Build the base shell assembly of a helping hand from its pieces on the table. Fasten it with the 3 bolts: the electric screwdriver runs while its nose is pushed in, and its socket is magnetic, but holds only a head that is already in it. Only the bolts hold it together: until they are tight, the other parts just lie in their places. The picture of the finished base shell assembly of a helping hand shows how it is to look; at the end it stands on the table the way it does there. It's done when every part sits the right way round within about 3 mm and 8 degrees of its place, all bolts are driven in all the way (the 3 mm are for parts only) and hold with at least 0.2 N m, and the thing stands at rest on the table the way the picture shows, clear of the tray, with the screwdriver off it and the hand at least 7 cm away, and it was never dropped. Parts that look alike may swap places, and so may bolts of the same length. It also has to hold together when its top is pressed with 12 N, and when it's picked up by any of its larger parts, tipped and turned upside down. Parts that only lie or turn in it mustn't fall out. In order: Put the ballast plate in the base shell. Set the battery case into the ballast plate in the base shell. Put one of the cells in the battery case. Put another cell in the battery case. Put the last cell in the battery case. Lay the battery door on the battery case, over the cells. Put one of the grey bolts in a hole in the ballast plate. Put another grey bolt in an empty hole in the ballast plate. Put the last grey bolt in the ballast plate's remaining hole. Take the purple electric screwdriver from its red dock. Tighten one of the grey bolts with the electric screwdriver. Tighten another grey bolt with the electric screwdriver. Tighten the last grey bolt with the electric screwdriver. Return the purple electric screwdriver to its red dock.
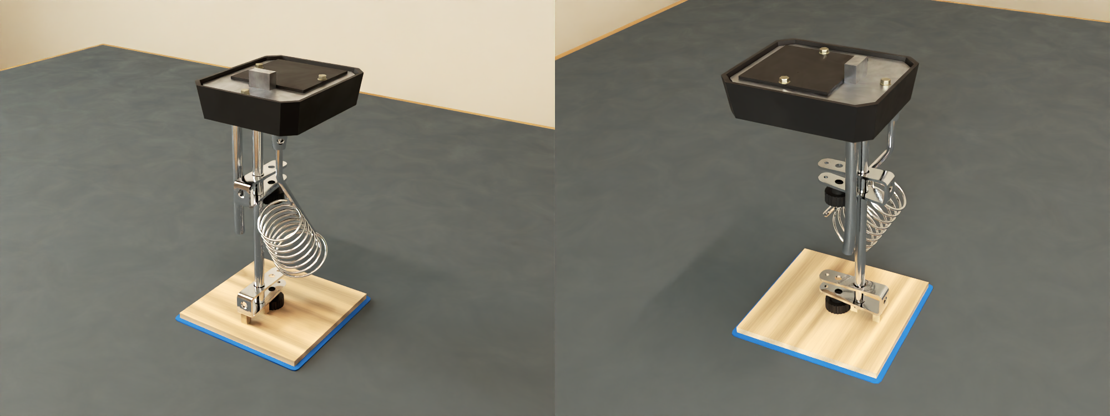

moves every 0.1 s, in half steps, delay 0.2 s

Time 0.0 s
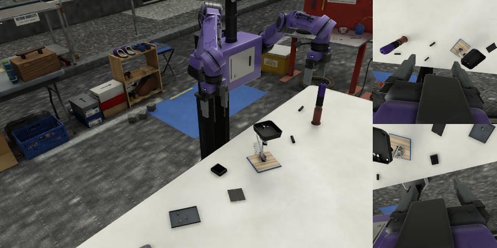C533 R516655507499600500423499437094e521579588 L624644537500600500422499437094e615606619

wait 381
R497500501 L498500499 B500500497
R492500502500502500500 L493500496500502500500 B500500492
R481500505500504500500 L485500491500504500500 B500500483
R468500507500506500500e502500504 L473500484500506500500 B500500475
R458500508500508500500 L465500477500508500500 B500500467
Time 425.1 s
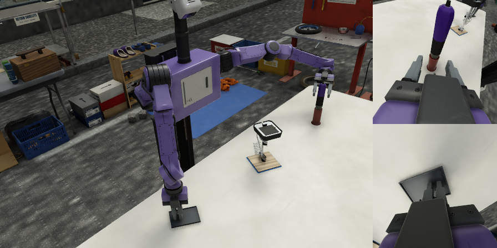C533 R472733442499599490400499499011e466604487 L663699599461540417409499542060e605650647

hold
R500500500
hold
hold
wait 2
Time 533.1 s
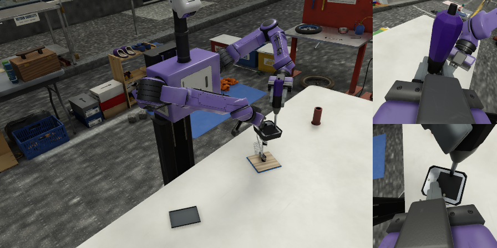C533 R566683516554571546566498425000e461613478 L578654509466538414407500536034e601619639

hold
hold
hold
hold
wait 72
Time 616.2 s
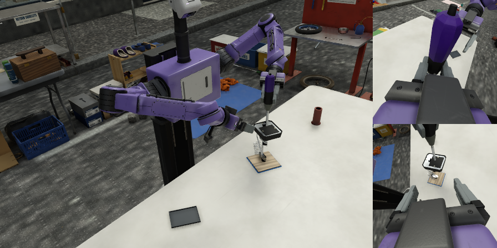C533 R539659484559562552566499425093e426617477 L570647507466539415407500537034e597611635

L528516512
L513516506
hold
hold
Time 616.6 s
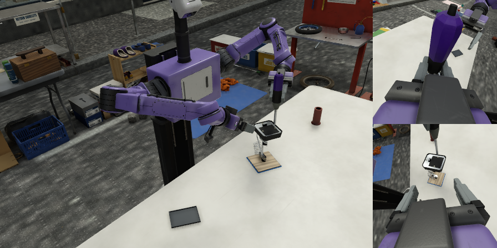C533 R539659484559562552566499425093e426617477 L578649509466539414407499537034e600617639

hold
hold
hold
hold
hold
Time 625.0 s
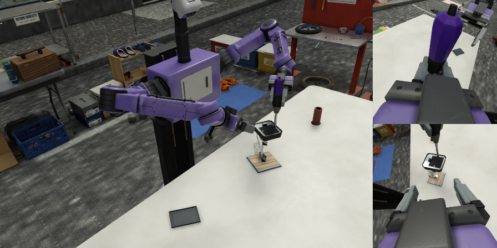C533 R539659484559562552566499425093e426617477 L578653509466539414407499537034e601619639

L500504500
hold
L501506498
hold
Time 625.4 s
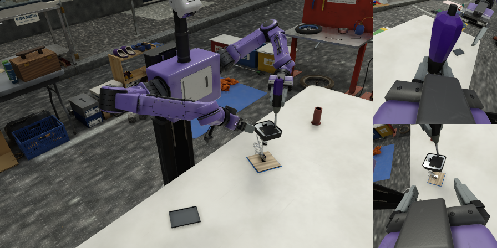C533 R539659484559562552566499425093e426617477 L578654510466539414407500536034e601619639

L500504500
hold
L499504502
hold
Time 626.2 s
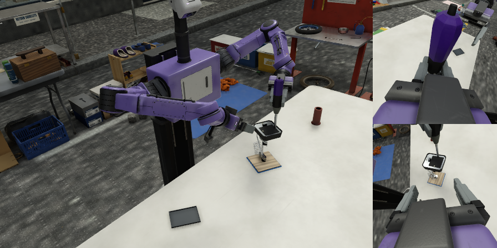C533 R539659484559562552566499425093e426617477 L578654510466539414407500536034e601620639

R500500500 L499504497
L501502498
L503502499
L502504501
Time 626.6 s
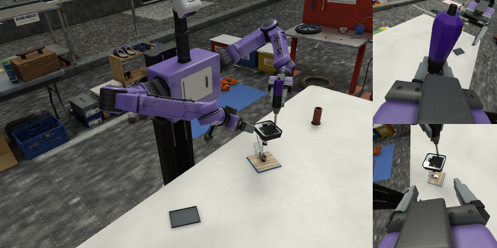C533 R539659484559562552566499425093e427617477 L578654509467539414407500536034e601619639

hold
L501504503
hold
L497502501
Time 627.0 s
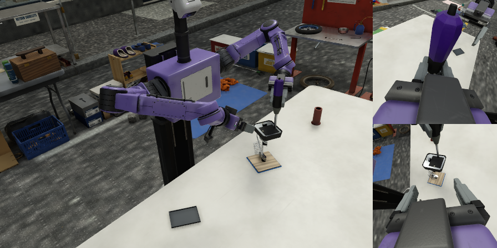C533 R539659484559562552566499425093e426617477 L578654509466539414407499536034e601620639

hold
L498504499
hold
hold
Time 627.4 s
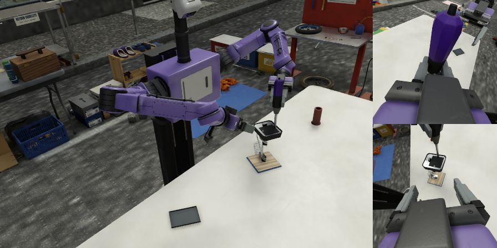C533 R539659484559562552566499425093e426617477 L578654509466539414407500536034e601620639

hold
L500504500
hold
hold
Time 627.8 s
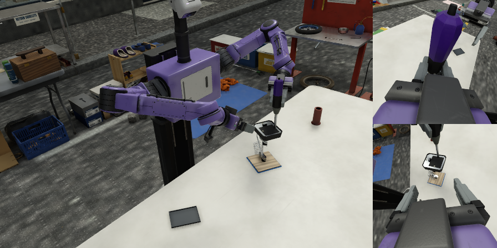C533 R539659484559562552566499425093e427617477 L578654509466539414407500536034e601620639

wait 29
L500492500
L500478500
L498454499e487472501
L497428501
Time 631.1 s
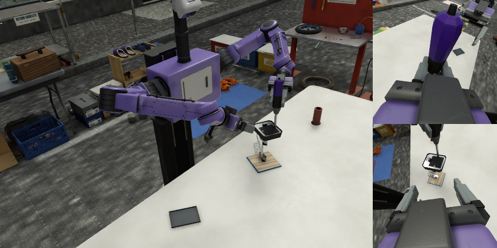C533 R539659484559562552566499425093e426617477 L578654509466539414407500536034e601620639

L510414517
L530420537
L558452561500502500500
L578490577
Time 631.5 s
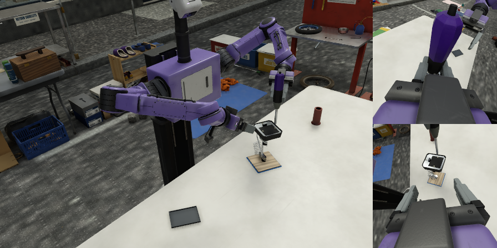C533 R539659484559562552566499425093e427616477 L578646510466540415407499537034e599615640

L593522587
L598538594499502502500
L601546593
L603548594500504500500
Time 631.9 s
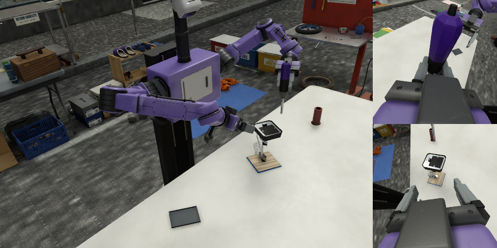C533 R539659484559562552566499425093e426616477 L588642520466540415407500537034e598621650

L604548593
L606548596500504500500
L606548596
L605548598500504500500
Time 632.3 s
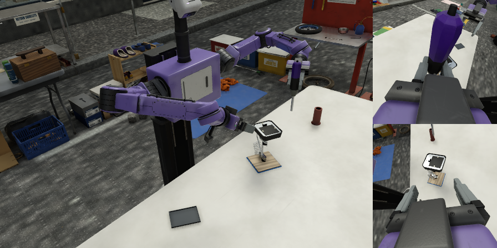C533 R539659484559562552566499425093e426616477 L604649534464539415408500539034e597636660

L602546599
L601544600
L598542601500502500500
L595540599500502500500
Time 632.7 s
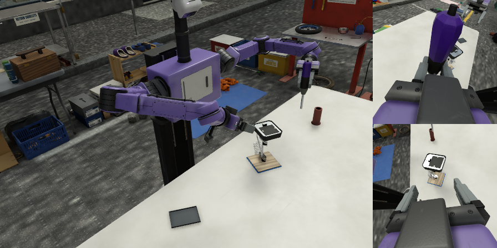C533 R539659484559562552566499425093e426616477 L620656548463539416409500540034e595646665

L593540597500504500500
L592542596
L594542596
L596542594
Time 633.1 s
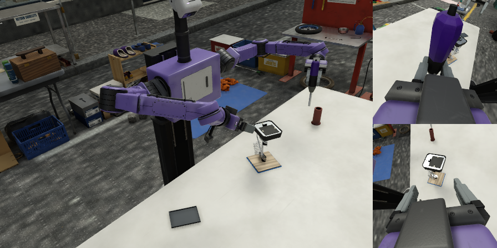C533 R539659484559562552566499425093e426616477 L635662563462539416409500542034e594650666

L588560584501502498500e524458461
L575582571
L552602548501502498500
L528612526
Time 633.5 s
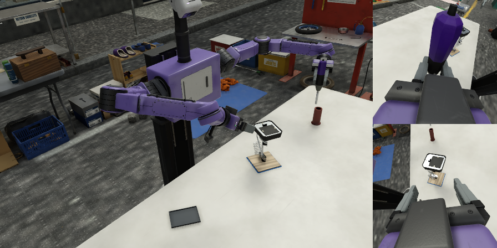C533 R539659484559562552566499425093e426616477 L649669577461538416410500543034e596645663

L512610511
L501598503
L498580499
L498564499
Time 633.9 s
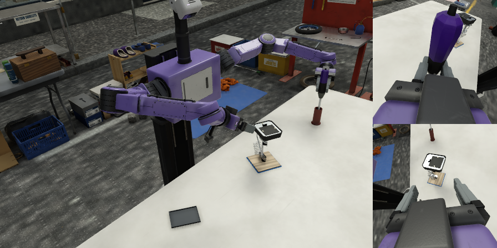C533 R539659484559562552566499425093e426617477 L656685583460539417410500543034e600643656

L498544499
hold
hold
hold
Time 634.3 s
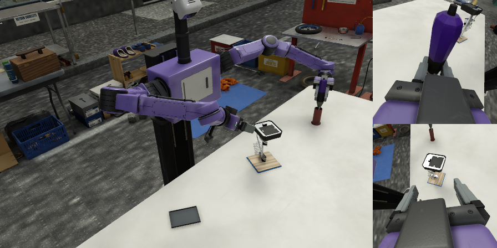C533 R539659484559562551566499425093e426617477 L656697583460539417410500543034e602644652

hold
L500498500
hold
hold
hold
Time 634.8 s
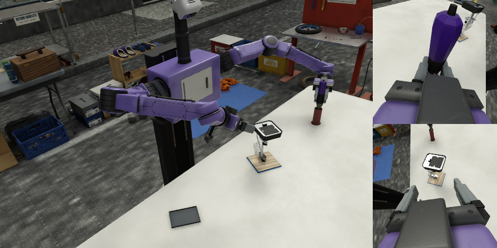C533 R539659484559562552566499425093e426617477 L656698583460539417410500543034e603644651

hold
L499502502
L499506502
L498510503
L499510502
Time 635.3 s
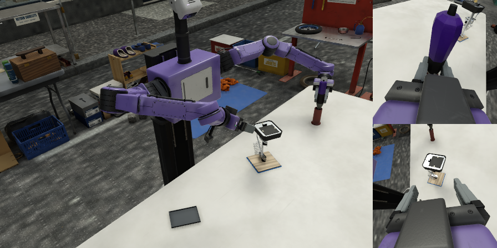C533 R539659484559562552566499425093e426617477 L656698583460539417410500543034e603644651

L499510502
L499510502
L499510502
L498508499
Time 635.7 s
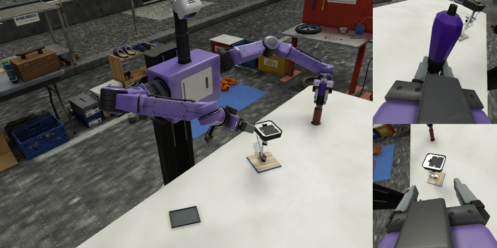C533 R539659484559562552566499425093e426617477 L656700583460539417410500543034e603645650

L498508499
L498508499
L498510499
L499496497
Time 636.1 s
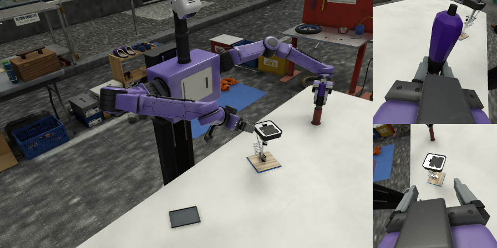C533 R539659485559562552566499425093e427617477 L656702584460539417410500543034e603645650

hold
hold
hold
hold
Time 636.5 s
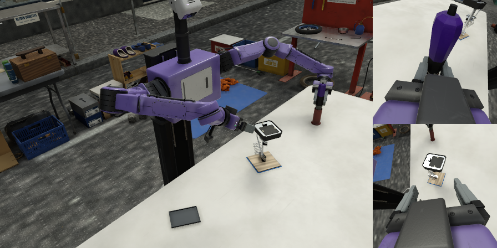C533 R539659485559562552566499425093e427617477 L656702584460539417410500543034e603645650

hold
L499494497497500501524
L498496496
hold
L498502499500500500500
hold
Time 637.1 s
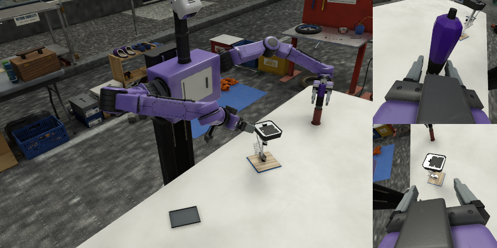C533 R539659484559562552566499425093e426617477 L656701583460539417410500543058e604645650

hold
L501500503
L499500502
hold
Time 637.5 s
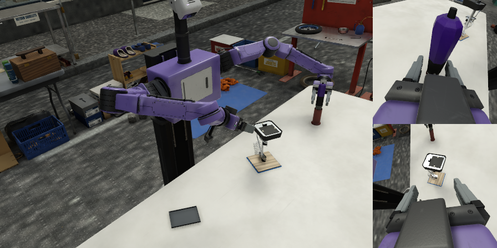C533 R539659484559562552566499425093e426617477 L655701583460539417410500543058e604645650

L500500500
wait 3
L505498511
L510494524
L518492541503500499500
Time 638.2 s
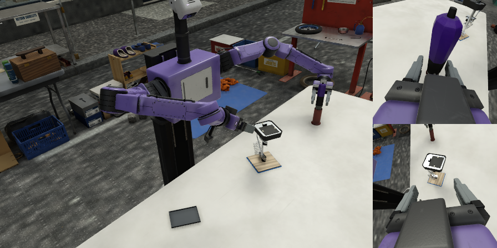C533 R539659484559562552566499425093e426617477 L655701583460539417410500543058e603645650

L524490553
L527488560
L527490560503500499500
L523492555
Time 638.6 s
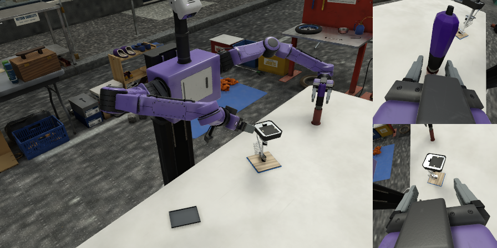C533 R539659484559562552566499425093e426617477 L658700588460539417410500543058e604646650

L520494545
L513496531
hold
L503498507
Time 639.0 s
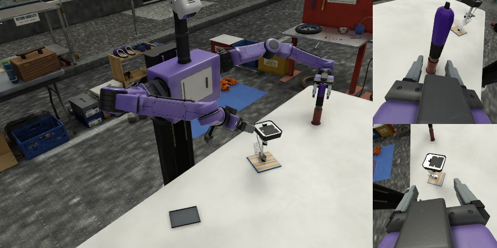C533 R539659484559562552566499425093e426617477 L662699597461540417410500543058e604647648

hold
hold
hold
hold
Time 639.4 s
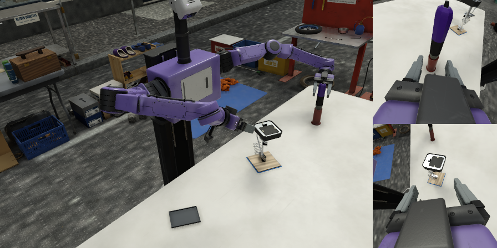C533 R539659484559562552566499425093e426617477 L663699599460541418410500543058e605648647

hold
hold
hold
hold
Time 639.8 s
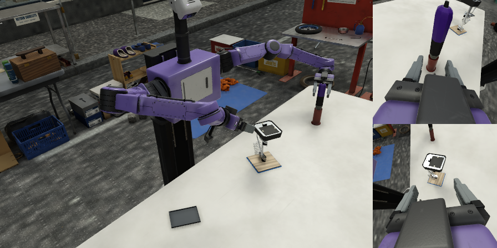C533 R539659484559562552566499425093e426617477 L663699599460541418410500543058e605648647

hold
hold
hold
hold
